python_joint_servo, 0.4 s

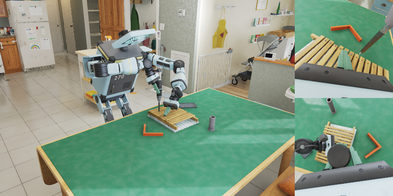R joints 128 21 -92 100 -106 72 -122, 569 -2 243, 46 22 -86, 42 -91 0, 36. L joints 111 30 -111 81 -28 18 -74, 608 24 66, 25 -81 -53, -95 -30 0, 0. Torso joints 389. Base. Camera 1716 -1017 804, -73 57 -37, 62 78 0
right.servo_j([2.242, 0.368, -1.605, 1.750, -1.850, 1.257, -2.132])
right.gripper.move(0.036)
left.servo_j([1.931, 0.527, -1.937, 1.418, -0.494, 0.322, -1.296])
left.gripper.move(0.000)
torso.move(0.389)
base.move(0.000, 0.000, 0.000)

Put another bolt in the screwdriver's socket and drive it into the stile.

right.servo_j([2.233, 0.368, -1.611, 1.756, -1.864, 1.251, -2.122])
right.gripper.move(0.026)
left.servo_j([1.924, 0.528, -1.934, 1.418, -0.496, 0.321, -1.300])
